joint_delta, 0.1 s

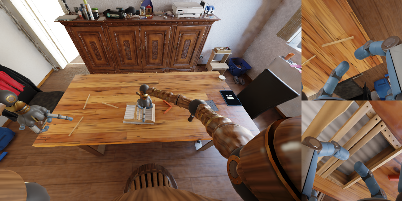R joints 24 52 -87 74 53 -80 153, 707 -35 91, 2 3 -100, -18 -98 -4, 21, tips 0 -21 163, 139 0 164, 0 20 162, -145 0 158. L joints 93 75 -93 105 74 -90 18, 518 627 318, 0 0 -100, -100 -9 0, 22, tips 0 21 163, 146 0 157, 0 -21 163, -146 0 157. Torso joints 509. Base. Camera 111 -7 987, 61 -9 -79, -14 -99 0

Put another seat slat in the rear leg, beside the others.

R477515511478510480497501t500500500i503500497m500500500r499500500 L500500500501500500500501t500500500i500500501m500499500r499500500
